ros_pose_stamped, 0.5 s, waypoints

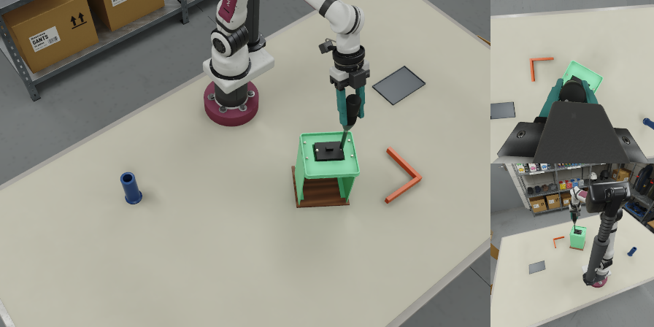R 418 47 1098, 35 -6 -94, -17 -98 0, 36. Camera 899 -643 2135, -43 33 -84, 61 79 0
pose: {position: {x: 0.4176, y: 0.0468, z: 1.0979}, orientation: {x: 0.980, y: -0.086, z: 0.177, w: 0.014}}
gripper: {position: 0.0356}

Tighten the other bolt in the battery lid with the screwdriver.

pose: {position: {x: 0.4178, y: 0.0451, z: 1.0960}, orientation: {x: 0.980, y: -0.085, z: 0.177, w: 0.019}}
gripper: {position: 0.0004}
